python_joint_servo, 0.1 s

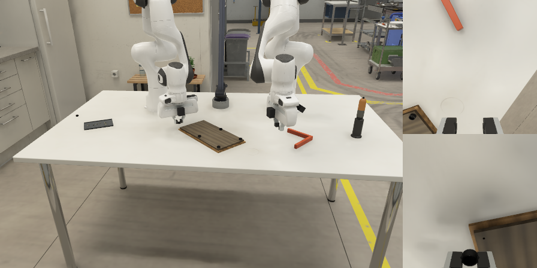R joints 24 10 5 162 -9 8 7, 368 -177 813, 0 -1 -100, -51 86 -1, 15. L joints 29 15 -21 135 10 32 -67, 569 291 891, 1 0 -100, 92 38 1, 27. Camera 1842 161 1439, -90 -14 -42, -14 99 -3
right.servo_j([0.421, 0.182, 0.079, 2.826, -0.154, 0.134, 0.117])
right.gripper.move(0.015)
left.servo_j([0.511, 0.255, -0.362, 2.352, 0.173, 0.555, -1.168])
left.gripper.move(0.027)

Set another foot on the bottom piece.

right.servo_j([0.445, 0.208, 0.097, 2.816, -0.167, 0.114, 0.118])
right.gripper.move(0.009)
